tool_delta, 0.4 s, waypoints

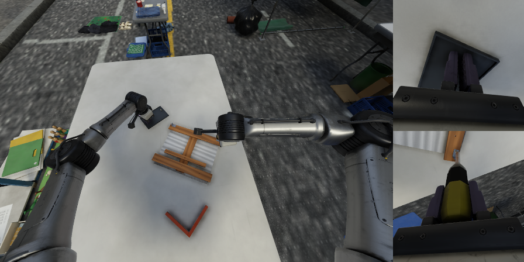R 111 489 240, 7 94 34, -15 -32 93, 32. L -287 659 421, 0 100 0, -84 0 55, 7. Base. Head 0 62. Camera 674, 0 88 47, 100 0 0

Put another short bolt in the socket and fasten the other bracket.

R500501499500500500468 L500500500500500500493 B500500500 E499500
